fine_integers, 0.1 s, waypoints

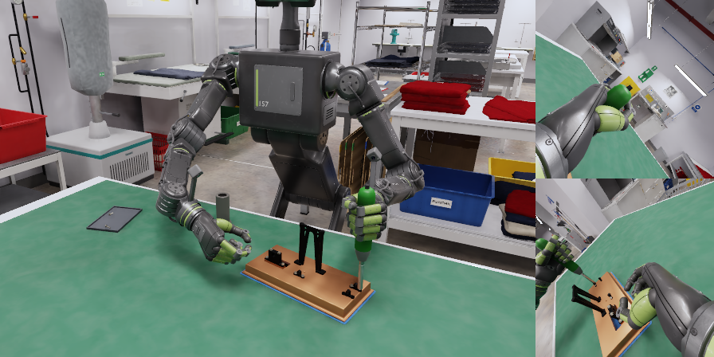R 553 166 88, -51 78 -37, 86 49 -13, 4, tips 17 33 106, 18 61 108, 7 43 74, -10 40 66, -21 39 60. L 573 365 218, 85 -52 5, -51 -85 -13, 0, tips 36 -63 103, 20 -36 70, 6 -34 70, -9 -31 65, -21 -30 63. Base. Camera 1270 567 562, -83 -42 -36, -46 89 1
55272,16636,8835,-10719,-16757,-5593,445,1728,3271,10618,1793,6121,10779,662,4312,7397,-1011,4038,6619,-2143,3892,5959,57258,36486,21758,18673,-6579,20300,0,3565,-6311,10281,1999,-3599,6992,572,-3448,6960,-888,-3077,6511,-2132,-2958,6324,0,0,0

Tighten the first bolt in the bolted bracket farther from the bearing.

55297,16636,8875,-10668,-16693,-5633,574,1716,3258,10620,1873,6134,10776,659,4322,7418,-1016,3964,6605,-2115,3894,5909,57271,36526,21557,18499,-6644,20343,0,3400,-6518,10191,2169,-4399,5593,546,-4554,5774,-1027,-4282,5315,-2148,-3949,4815,-9,31,3
